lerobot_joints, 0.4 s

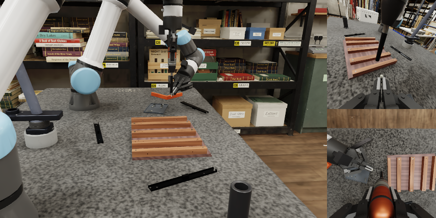R joints 47 36 53 89 90 47, 468 212 275, 0 -1 -100, 0 -100 1, 34. L joints -16 24 104 72 58 35, 491 274 116, -52 -71 -48, -85 47 23, 2. Camera 337 -841 379, 9 95 -30, 100 -9 1
{"right_j1.pos": 47.0, "right_j2.pos": 35.8, "right_j3.pos": 52.9, "right_j4.pos": 88.5, "right_j5.pos": 90.3, "right_j6.pos": 47.1, "right_grip.pos": 40, "left_j1.pos": -16.4, "left_j2.pos": 23.8, "left_j3.pos": 103.7, "left_j4.pos": 72.2, "left_j5.pos": 58.1, "left_j6.pos": 35.4, "left_grip.pos": 2}

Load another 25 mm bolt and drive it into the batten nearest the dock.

{"right_j1.pos": 46.9, "right_j2.pos": 35.9, "right_j3.pos": 52.7, "right_j4.pos": 88.4, "right_j5.pos": 90.2, "right_j6.pos": 47.1, "right_grip.pos": 29, "left_j1.pos": -14.2, "left_j2.pos": 28.8, "left_j3.pos": 102.9, "left_j4.pos": 67.6, "left_j5.pos": 52.1, "left_j6.pos": 16.7, "left_grip.pos": 0}
